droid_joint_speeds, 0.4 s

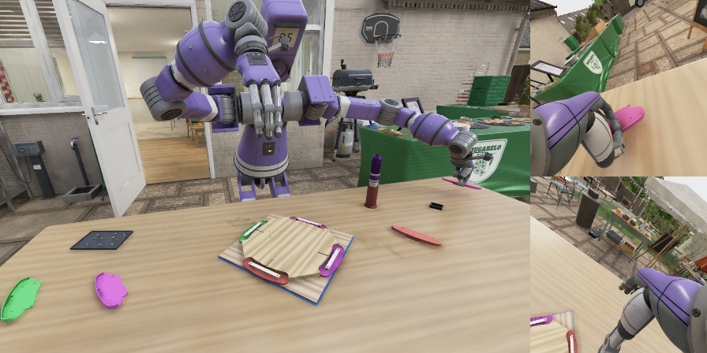R joints 131 35 -66 93 -112 99 -128, 584 -125 386, 0 0 -100, 100 0 0, 96, tips 15 -12 123, 21 106 124, 4 106 125, -13 107 122. L joints 72 83 -61 58 58 -75 102, 327 745 45, 1 -2 -100, 46 -89 2, 0, tips 18 -38 106, 20 -52 106, 6 -45 63, -11 -44 55. Torso joints 374. Base. Camera 1051 -229 464, -91 19 -36, 21 98 -3

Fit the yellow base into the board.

[0.04, -0.02, 0.01, -0.02, 0.01, 0.02, -0.01, 0.00, 0.000, 0.000, 0.000, 0.000, 0.000, 0.000, 0.000, 0.000, 0.000, 0.000, 0.000, 0.000, -0.02, 0.60, -0.12, 1.33, -0.16, 0.14, 0.13, 1.00, 0.000, 0.000, 0.000, -0.001, 0.002, 0.000, 0.000, 0.000, 0.000, 0.000, 0.000, 0.000, -0.014, 0.000, 0.000, 0.000]
